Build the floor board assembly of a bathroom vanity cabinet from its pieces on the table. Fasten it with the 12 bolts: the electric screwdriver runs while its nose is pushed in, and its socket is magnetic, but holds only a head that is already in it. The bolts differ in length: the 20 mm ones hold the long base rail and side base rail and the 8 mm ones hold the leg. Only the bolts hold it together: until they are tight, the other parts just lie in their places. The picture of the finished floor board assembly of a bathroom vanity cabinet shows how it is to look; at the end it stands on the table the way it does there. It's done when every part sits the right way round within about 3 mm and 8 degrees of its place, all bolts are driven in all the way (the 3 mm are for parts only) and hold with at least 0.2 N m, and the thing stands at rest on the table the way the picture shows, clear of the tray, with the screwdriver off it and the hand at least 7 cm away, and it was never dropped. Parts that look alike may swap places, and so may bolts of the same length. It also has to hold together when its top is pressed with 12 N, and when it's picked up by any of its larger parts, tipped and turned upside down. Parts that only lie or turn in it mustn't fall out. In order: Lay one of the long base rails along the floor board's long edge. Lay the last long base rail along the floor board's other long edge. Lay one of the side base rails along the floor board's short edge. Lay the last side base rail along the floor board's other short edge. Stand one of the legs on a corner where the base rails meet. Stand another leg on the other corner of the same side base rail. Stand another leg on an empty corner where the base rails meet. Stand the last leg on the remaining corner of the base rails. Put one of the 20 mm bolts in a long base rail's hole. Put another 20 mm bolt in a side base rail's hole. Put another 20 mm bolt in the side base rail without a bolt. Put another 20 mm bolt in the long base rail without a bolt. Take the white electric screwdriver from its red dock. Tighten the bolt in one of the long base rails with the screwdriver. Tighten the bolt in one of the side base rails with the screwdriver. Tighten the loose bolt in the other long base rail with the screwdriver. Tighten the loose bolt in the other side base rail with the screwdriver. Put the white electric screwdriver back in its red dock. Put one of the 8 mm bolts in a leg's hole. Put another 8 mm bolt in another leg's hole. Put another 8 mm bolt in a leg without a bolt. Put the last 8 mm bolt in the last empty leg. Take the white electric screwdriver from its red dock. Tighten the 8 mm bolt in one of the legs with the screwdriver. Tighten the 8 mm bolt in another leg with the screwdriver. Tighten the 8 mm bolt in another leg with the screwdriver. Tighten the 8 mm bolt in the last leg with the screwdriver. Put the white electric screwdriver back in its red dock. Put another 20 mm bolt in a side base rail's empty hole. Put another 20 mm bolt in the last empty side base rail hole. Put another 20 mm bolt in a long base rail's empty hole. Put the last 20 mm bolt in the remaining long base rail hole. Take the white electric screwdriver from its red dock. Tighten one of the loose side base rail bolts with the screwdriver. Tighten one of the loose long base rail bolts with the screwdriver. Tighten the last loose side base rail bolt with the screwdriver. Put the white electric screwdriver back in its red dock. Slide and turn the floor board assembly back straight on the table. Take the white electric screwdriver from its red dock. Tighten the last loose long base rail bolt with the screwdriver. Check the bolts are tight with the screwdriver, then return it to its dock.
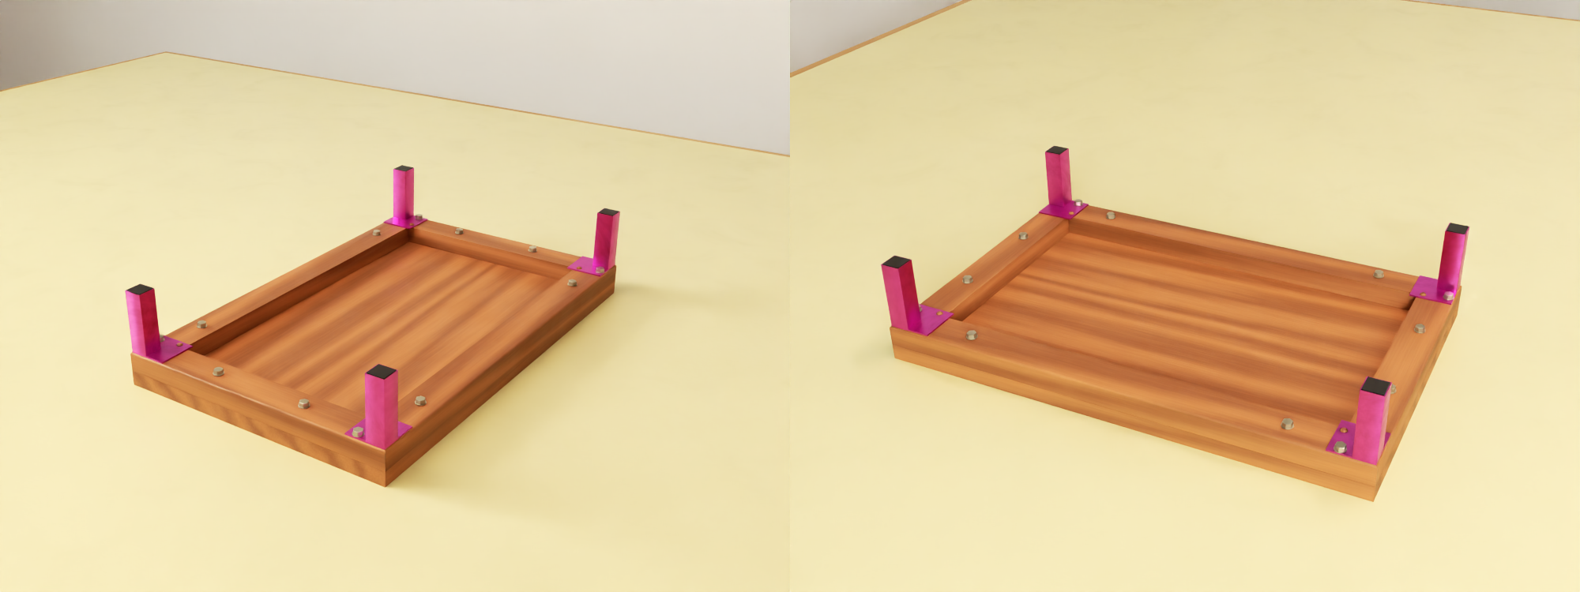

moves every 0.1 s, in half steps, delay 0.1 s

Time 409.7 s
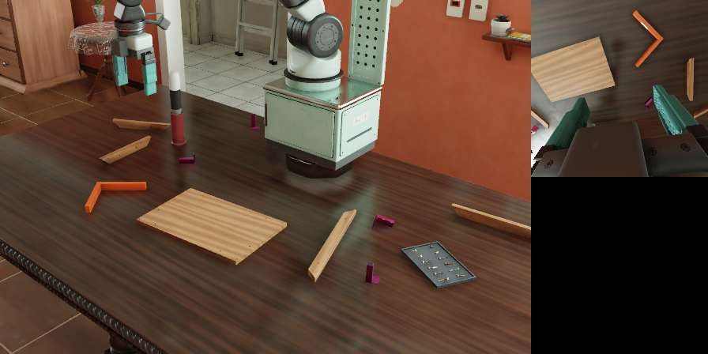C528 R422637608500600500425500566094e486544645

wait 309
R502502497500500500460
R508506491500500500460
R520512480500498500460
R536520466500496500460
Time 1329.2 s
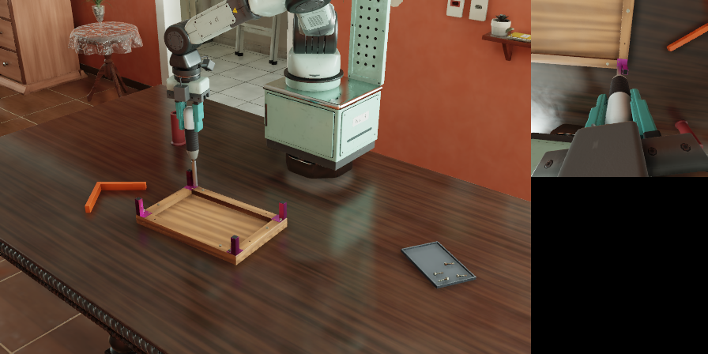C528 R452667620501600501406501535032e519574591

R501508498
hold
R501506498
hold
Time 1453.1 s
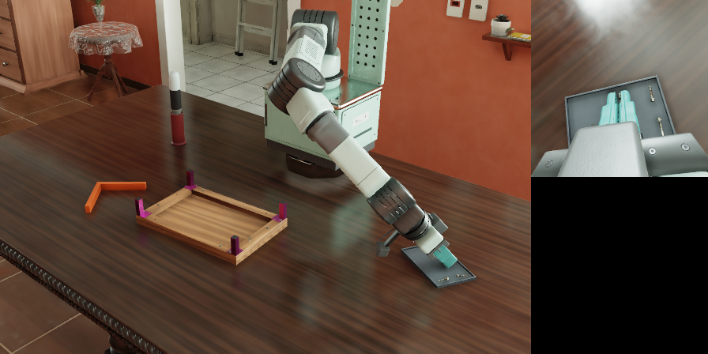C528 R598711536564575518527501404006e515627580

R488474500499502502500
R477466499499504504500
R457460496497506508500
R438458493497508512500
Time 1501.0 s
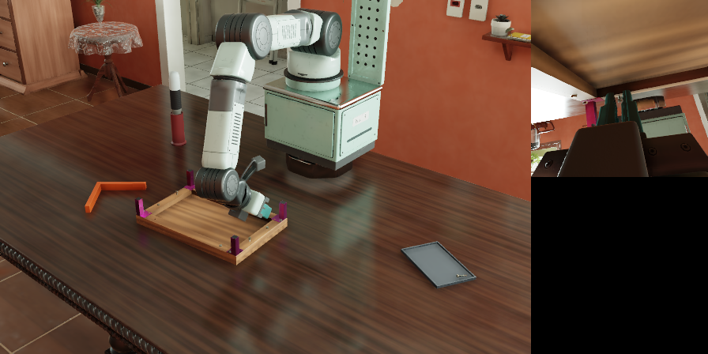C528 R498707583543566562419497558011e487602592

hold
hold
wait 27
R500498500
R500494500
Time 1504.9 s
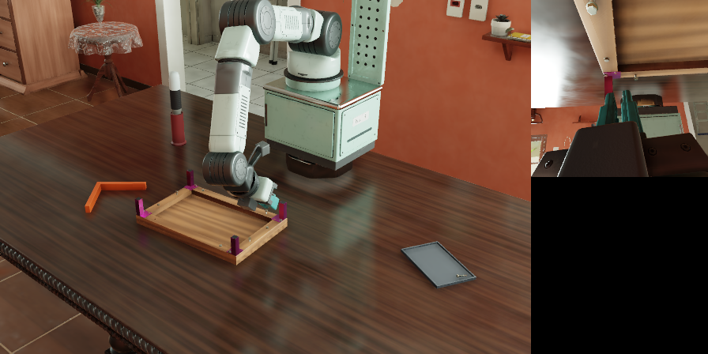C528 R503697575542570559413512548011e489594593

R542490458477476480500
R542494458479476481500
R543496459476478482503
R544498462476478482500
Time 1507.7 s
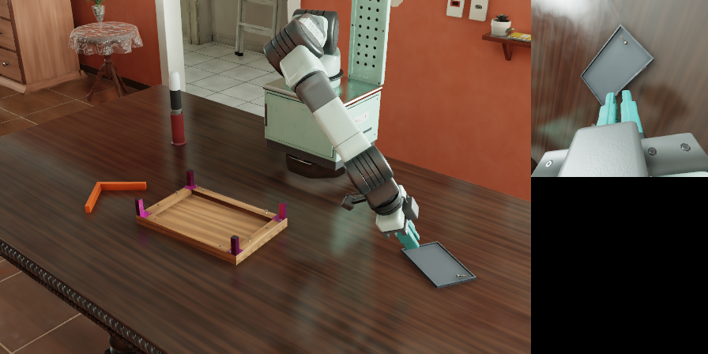C528 R577696530549584521482534408010e513606581

R560508484476474489500
R563510488476474489500
R561512490476474489500
R559518493477474492500
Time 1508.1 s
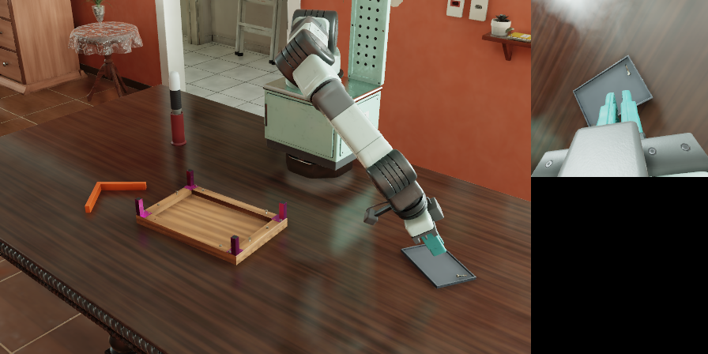C528 R590698527553584516502518402010e519611579

R558522492477476492500
R548528496481482492500
R534530496487488494500
R521532497493492496500
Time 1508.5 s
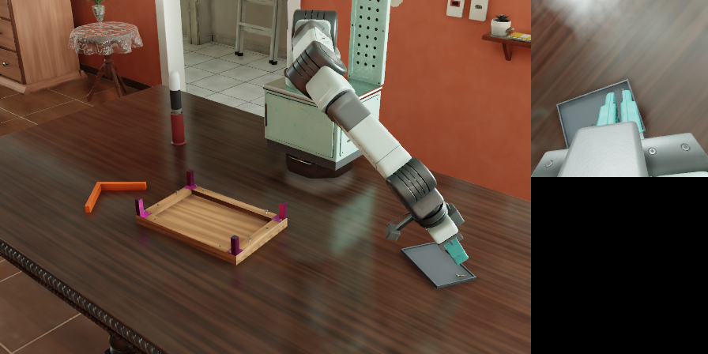C528 R601703526555583513518503402010e526617578

R509528497
R503520499498500499500
R500512500
R500506500
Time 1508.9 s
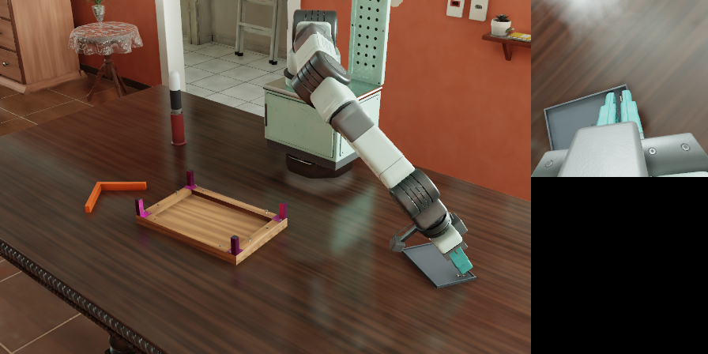C528 R603708526556582512521500402010e528622578

hold
hold
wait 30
R501504498
R501508498
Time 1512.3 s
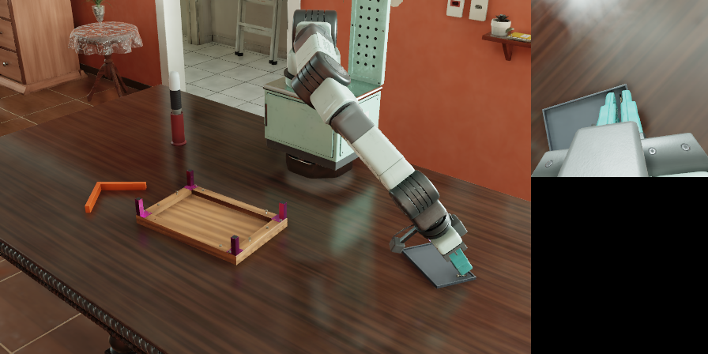C528 R603708526556582512521500402010e528623578

R503510499
R502510501
R500508500
R499506502
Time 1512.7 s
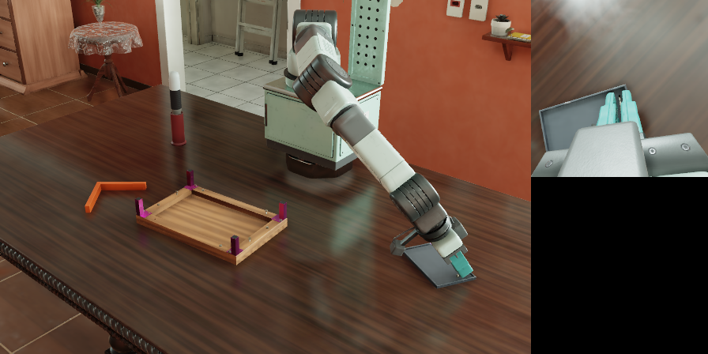C528 R603710526556582512521500402010e529624578

hold
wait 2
R499502502
R499504502
R499506502
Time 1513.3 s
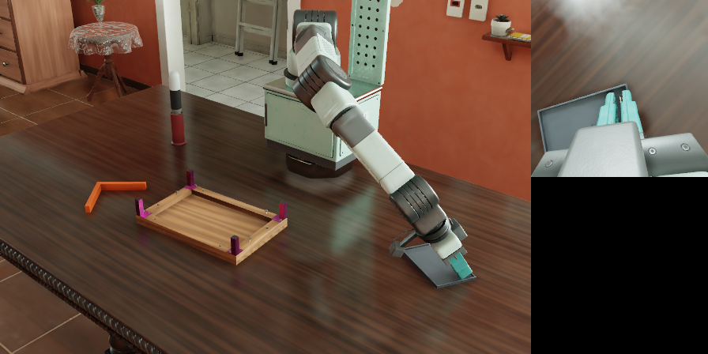C528 R603711526556582512521500402010e529625578

hold
R499508502500500500497
hold
R499508502502500501497
R499508504502500501497
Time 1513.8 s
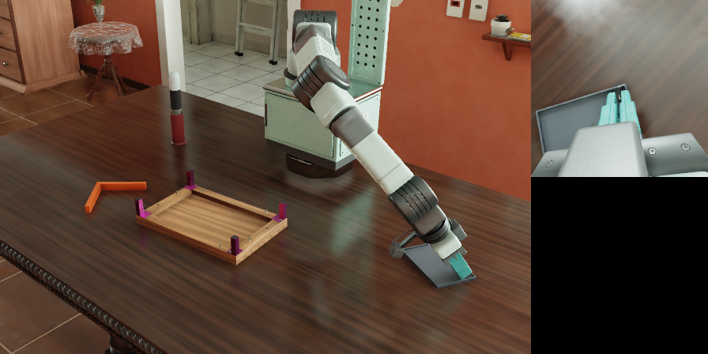C528 R603711525556582511520499402007e528625578

hold
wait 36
R499504504
R499498504
R498488506
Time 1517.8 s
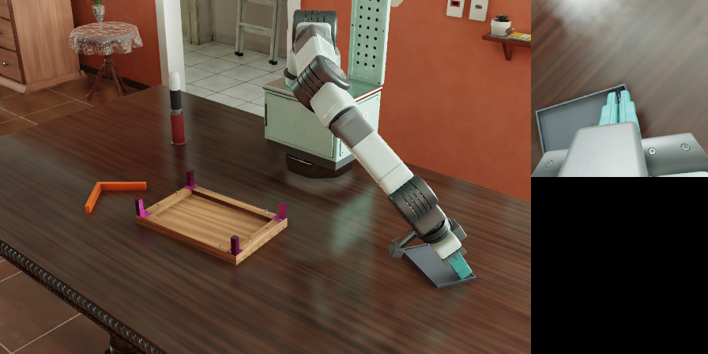C528 R603711525556582511520499402006e528625578

R495476504501504503500
R489470502499512504500
R479474503501520506500
R470482506500528507500
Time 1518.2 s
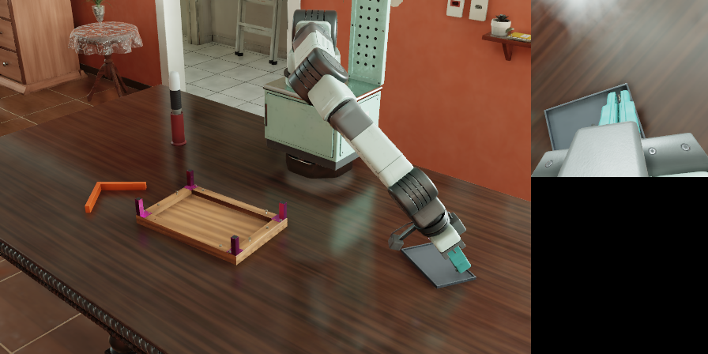C528 R602707526555583509517500401006e526619578

R463492509499534509500
R459498511501536510500
R457502510501538510500
R460500510501538510500
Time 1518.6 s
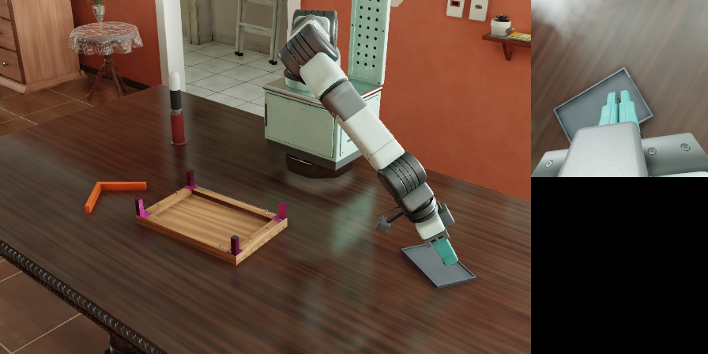C528 R595705528551586497494500400006e521607580

R460500510502538508500
R460498510503538509500
R459500511503536509500
R459498511503536509500
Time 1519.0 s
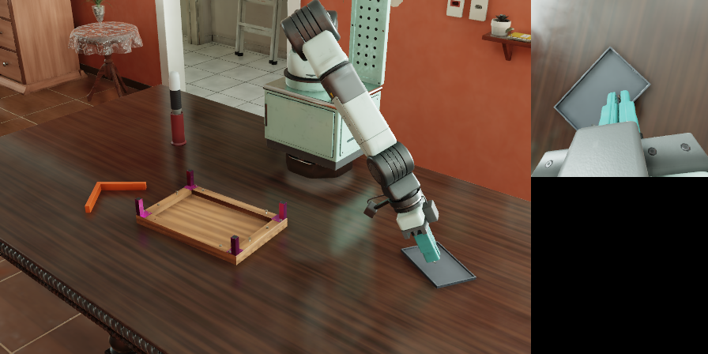C528 R586705530543589485467500406006e523595582

R457500510505538510500
R459498511505538510500
R458498513506538509500
R458498513505538508500
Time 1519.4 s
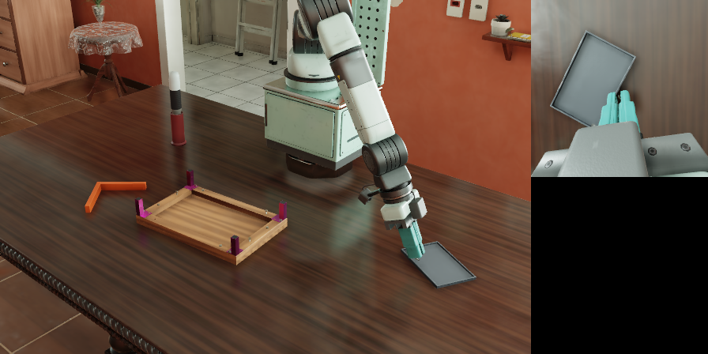C528 R578705533532592477443499418006e531585585

R458500513506538509500
R457502515507538507500
R457500515507538507500
R457500518508538505500
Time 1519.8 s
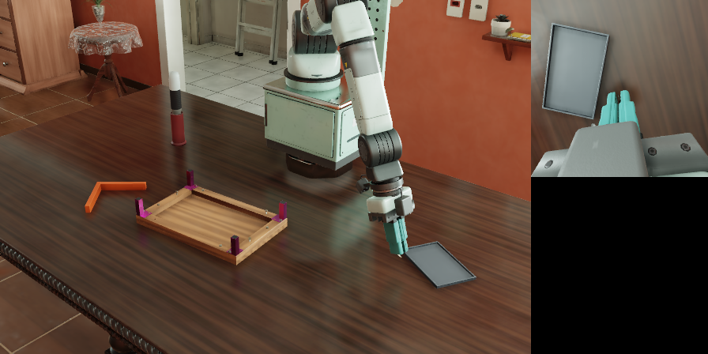C528 R569704536520595474423499437006e538579588

R459500519508538505500
R457502518508538505500
R460500514508538505500
R460498514509538504500
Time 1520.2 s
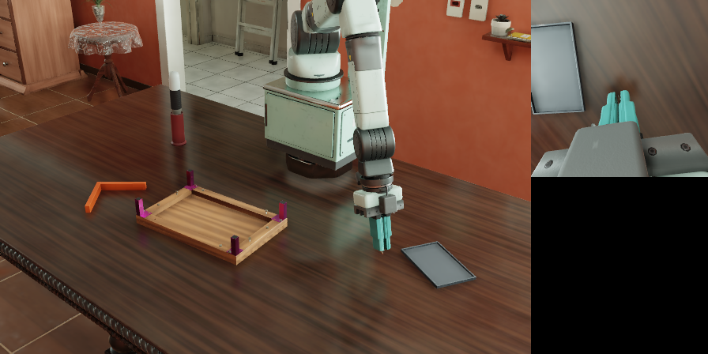C528 R560704539510597476408499460006e544576590

R461498515511536502500
R459500516511538502500
R459502516511538502500
R457500518511538502500
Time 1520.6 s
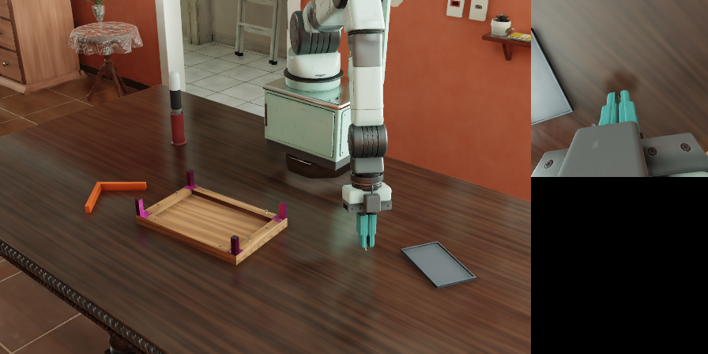C528 R552704542502598481401499486006e547574592

R459500519509538501500
R462498518509538501500
R462498518510538499500
R460498517511538498500
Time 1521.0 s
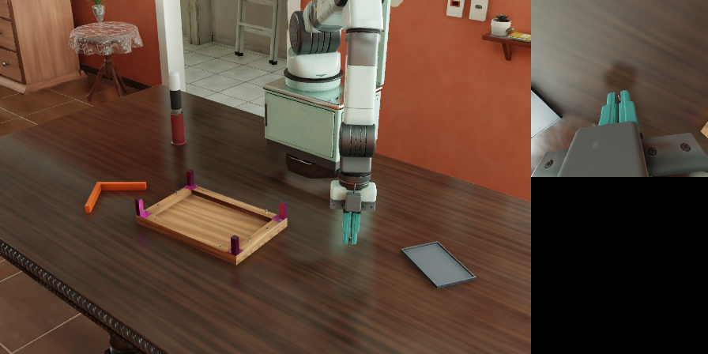C528 R544704546497599488401498514006e548574592

R460500517509538497500
R462500518509538497500
R464500519509538497500
R464498519509538497500
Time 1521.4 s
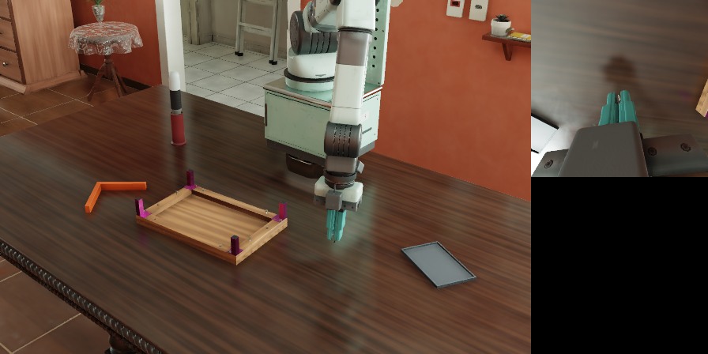C528 R536704550497600496408499540006e545574592

R465498518508536495500
R463498516508538495500
R463498516509538494500
R463498516509538494500
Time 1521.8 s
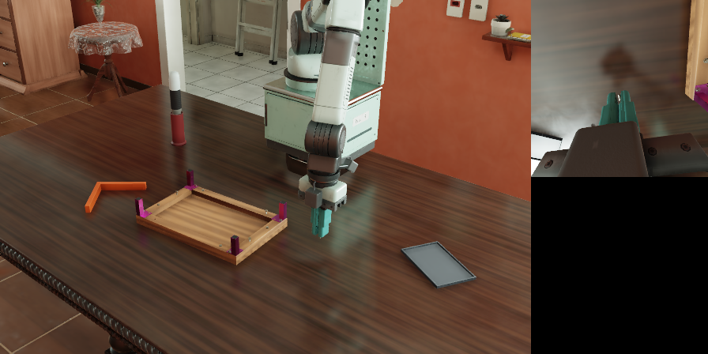C528 R528703554499600502423498563006e541574591

R462498514507538493500
R464500515505538492500
R464500515505538492500
R466498516504536493500
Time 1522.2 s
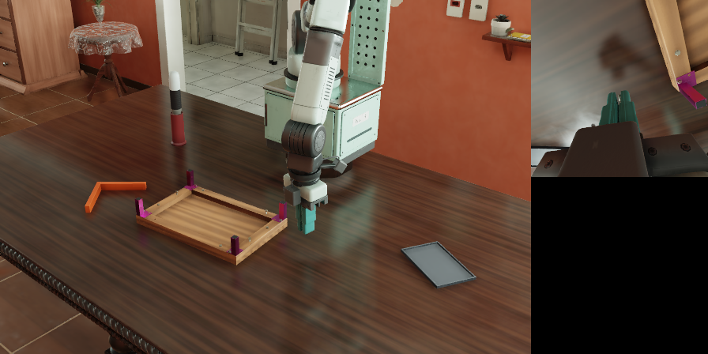C528 R520703557506600507443498582006e534574590

R466498516504536493500
R467498514504538491500
R465498513504538491500
R465498513504538491500
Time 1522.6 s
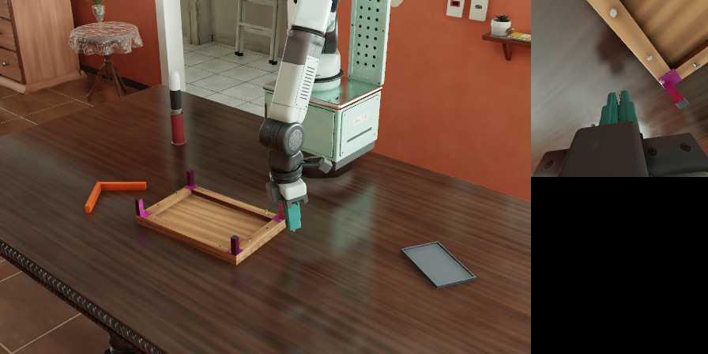C528 R513703560514599507467498594006e526574590

R465498513502538489500
R464498512501538491500
R462498514501538491500
R465498513499538490500e460498510
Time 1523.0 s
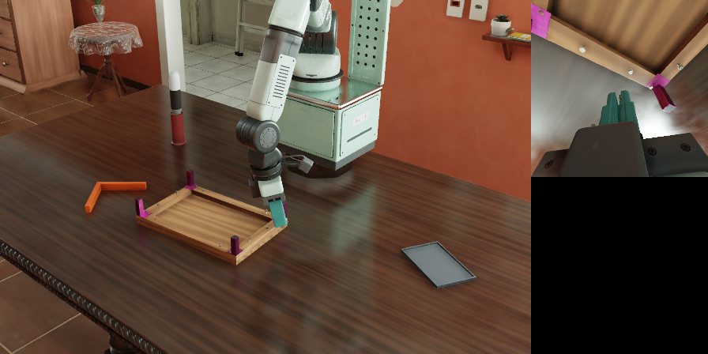C528 R506702563522597504494497600006e516574592

R466498511499538490500
R465496510498536492500
R464496512498538492500
R464496512497538491500
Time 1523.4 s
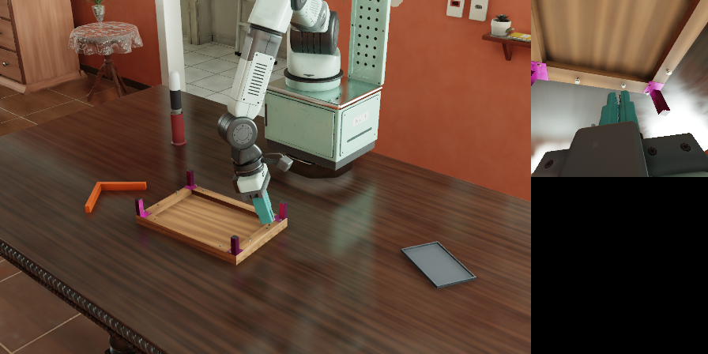C528 R499702565529596497521497598006e508573594

R465498510497538491500
R463498509497538491500
R462498511497538491500
R462498511494536491500
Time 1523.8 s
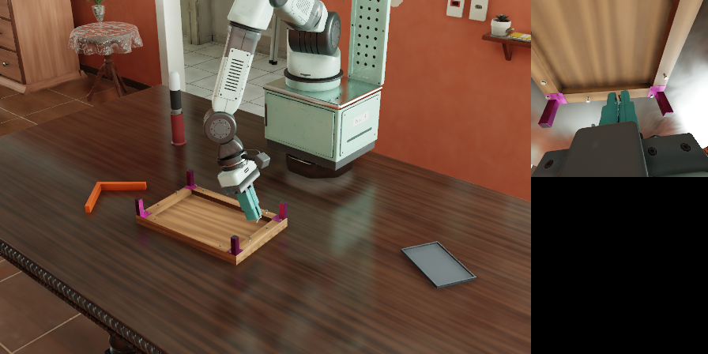C528 R491701568532593486547497588006e498573599

R462496511493538493500
R462496511493538493500
R464496512494538491500
R461498513494538494500
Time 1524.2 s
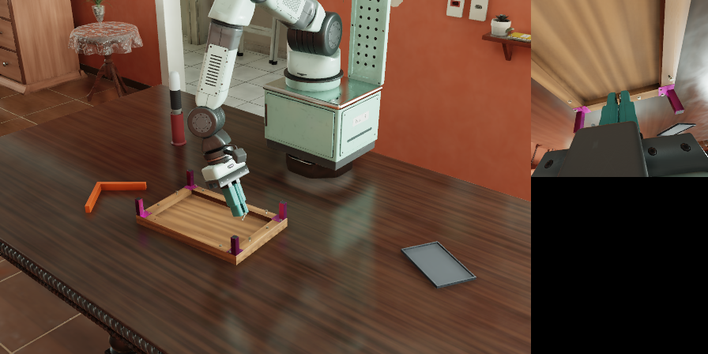C528 R483700570532591473569498573006e488572605

R462500511493536496500
R460500510492538495500
R458498509492538495500e468502527
R456496509492538495500
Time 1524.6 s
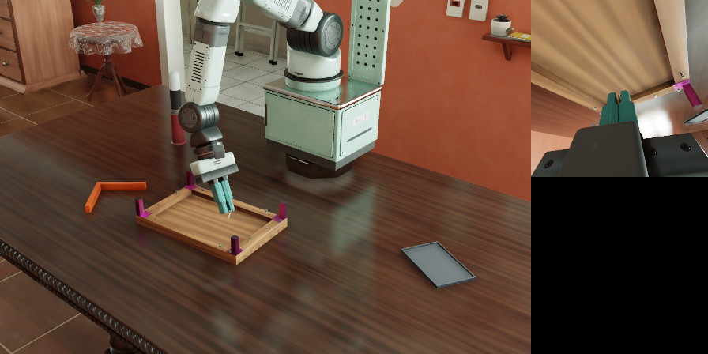C528 R475700572527588460586497552006e480572611

R456496509491538496500
R456496509491540496500
R459496511489538498500
R456496512489538498500
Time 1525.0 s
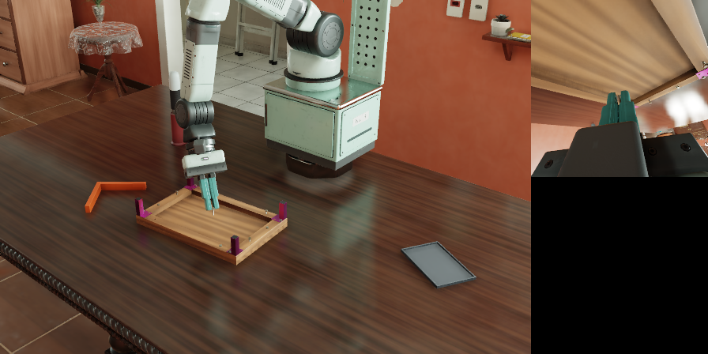C528 R466699574517584448596497526006e474572616

R456498512491538499500
R456498509490538501500
R455498514490540501500
R454498515490538501500
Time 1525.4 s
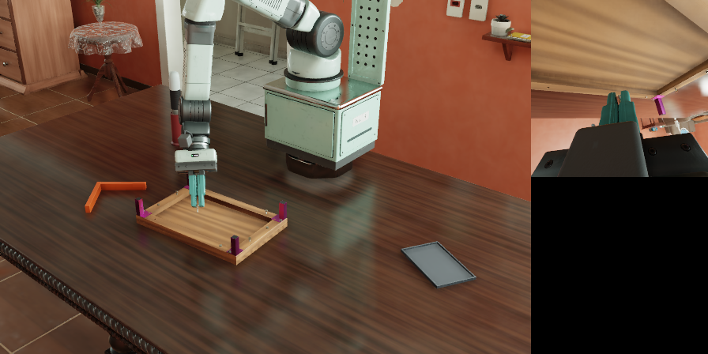C528 R457699576502580440600497500006e471572619

R454496515490538501500
R464496512492532502500
R480498506496518502500
R494500501
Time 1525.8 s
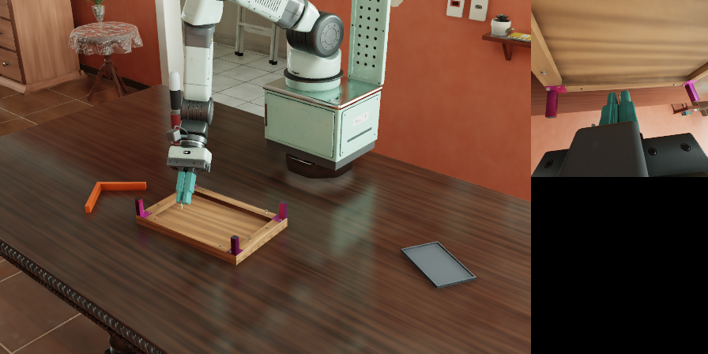C528 R448698580486576436596496474006e470574619

hold
hold
hold
R491500503497508501500
R473498509494522501500
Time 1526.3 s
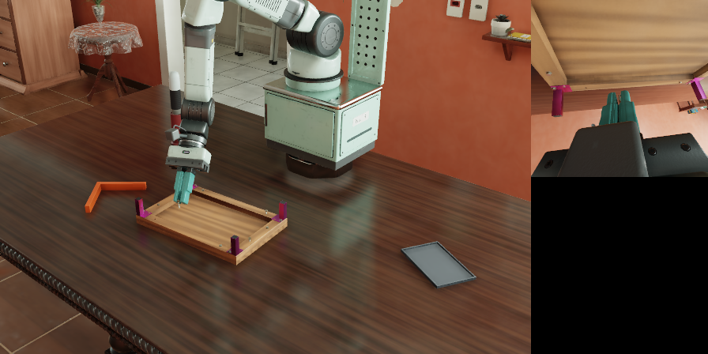C528 R447698580483575436596497472006e470574619

R461498513493534503500
R458498513492536505500
R462504511492532505500
R468512508493526503500
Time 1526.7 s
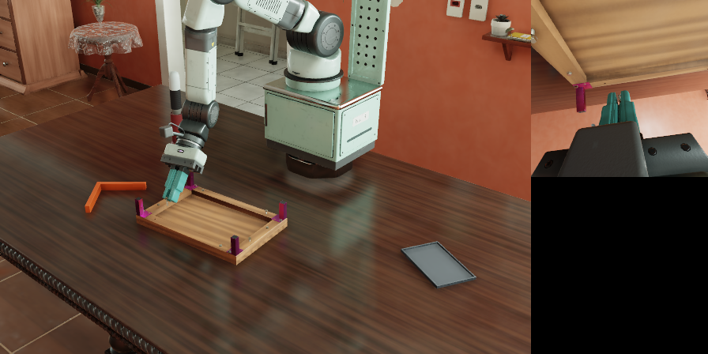C528 R440698582468571438587497451006e470575618

R478520505496518502500
R488526504499510502500
R496522502
R499518502
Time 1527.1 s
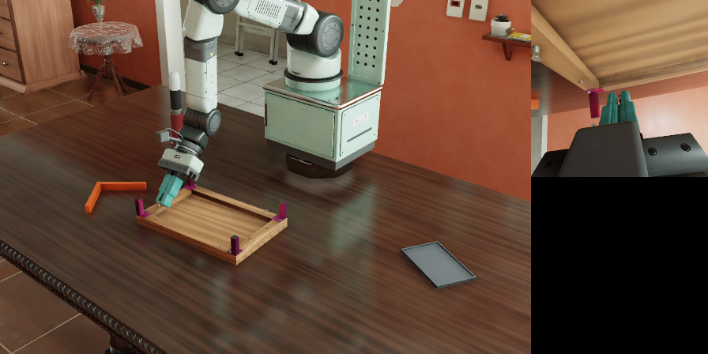C528 R436702583460570440581497442006e469580615

R500508500
R500504500
hold
hold
hold
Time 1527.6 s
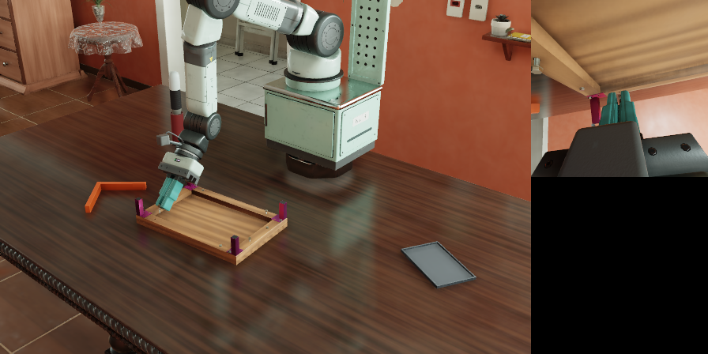C528 R436704583460569440581497442006e469582614

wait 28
R499500497
R496500495
R494500494499502502500
R496500495
R497502493
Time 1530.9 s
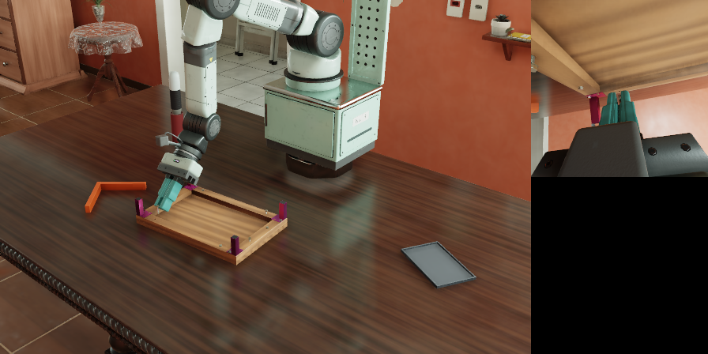C528 R435704582459569440581497441006e469583614

R495502492500502500500
R495502492
R497502493499502502500
R497502493501502503500
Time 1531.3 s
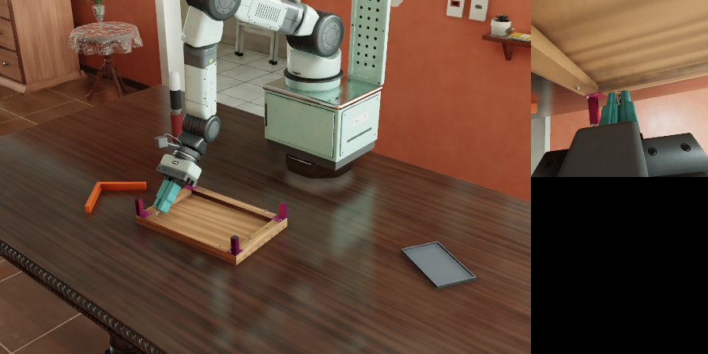C528 R434704581458569441580497440006e469583613

R496502495
R496500495500502500500
hold
hold
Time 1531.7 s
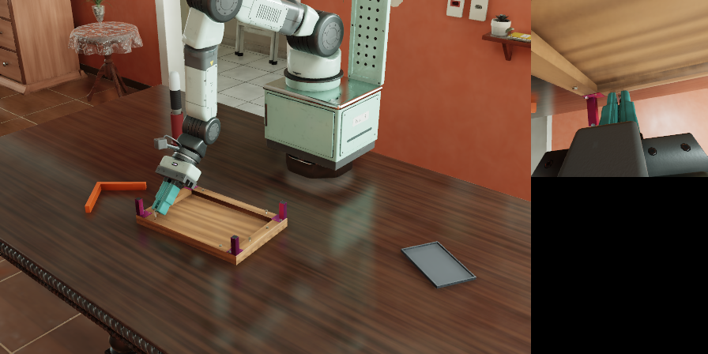C528 R434705580457569441579498439006e470584612

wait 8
R499502502498500503500
R499502502495500504500
hold
hold
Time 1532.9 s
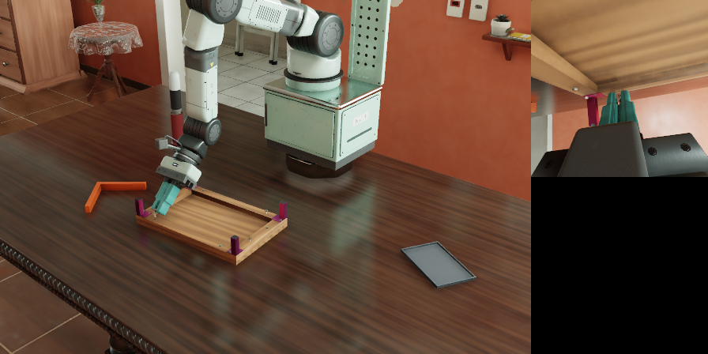C528 R434705580456567440579498439006e470585612

hold
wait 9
R500502500
hold
hold
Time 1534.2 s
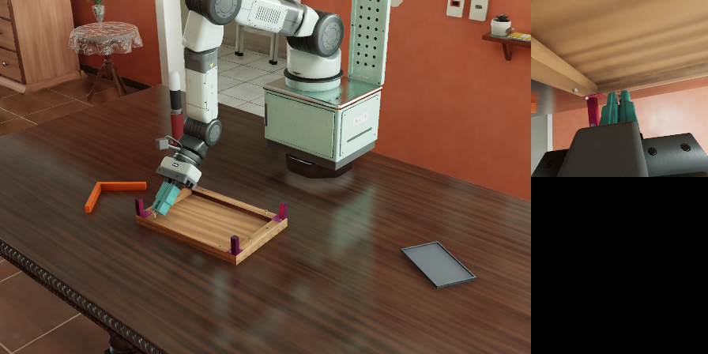C528 R434705580456567440579498439006e469585612

hold
hold
hold
R499502502
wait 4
R501502498
hold
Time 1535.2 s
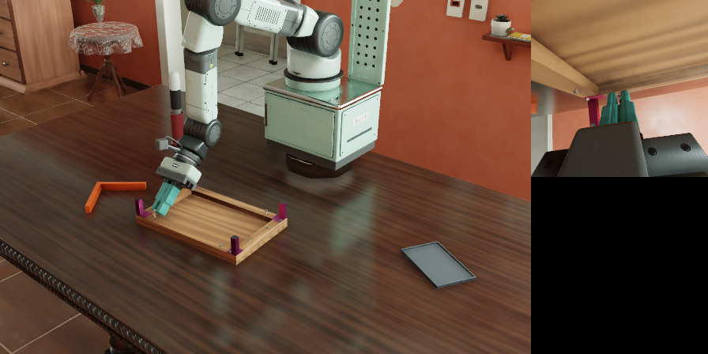C528 R433705580456567440579498439006e469586612

hold
hold
R499502502
hold
R500502500
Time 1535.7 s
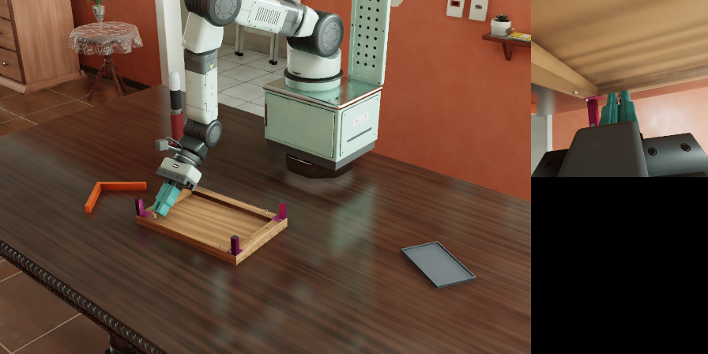C528 R434706580456567440579498439006e469586611

hold
R500502500
hold
R500502500
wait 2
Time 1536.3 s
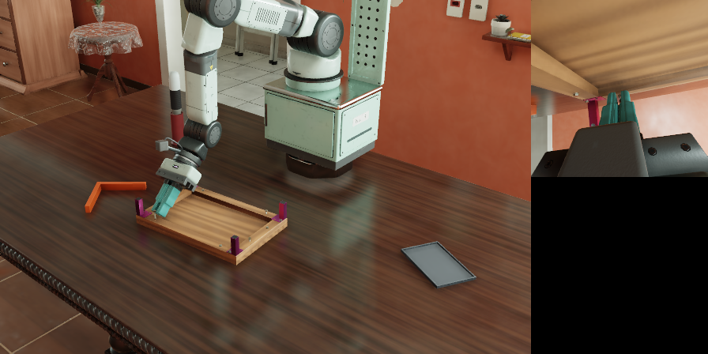C528 R434706580456566440579498439006e469586611

R500504500
hold
R500500500
hold
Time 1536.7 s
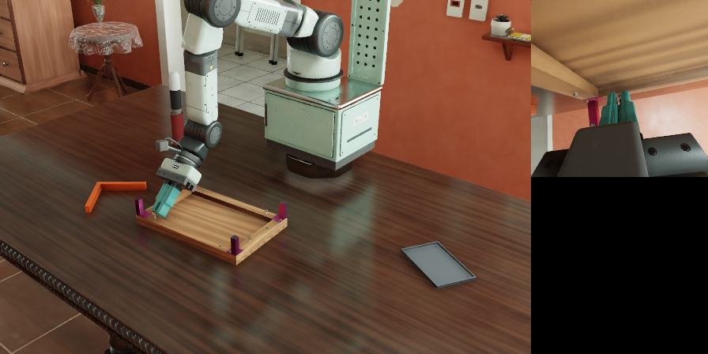C528 R434706580456566440579498439006e469587611

hold
hold
hold
hold
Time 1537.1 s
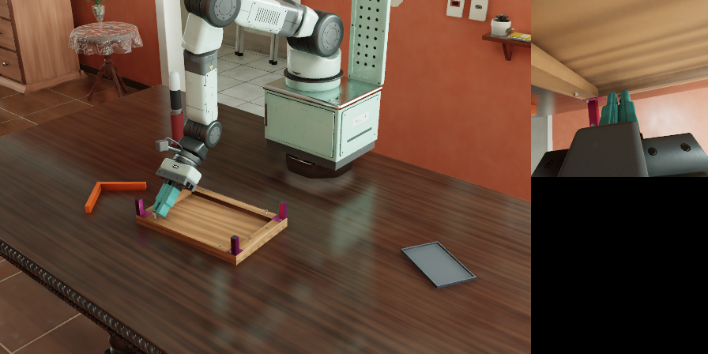C528 R434706580456566440579498439006e469586611

hold
hold
hold
hold
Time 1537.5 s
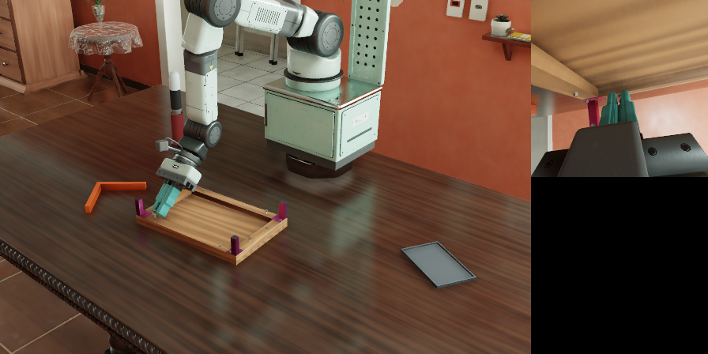C528 R434706580456566440579498439006e469586611

hold
hold
R500498500
R502496501
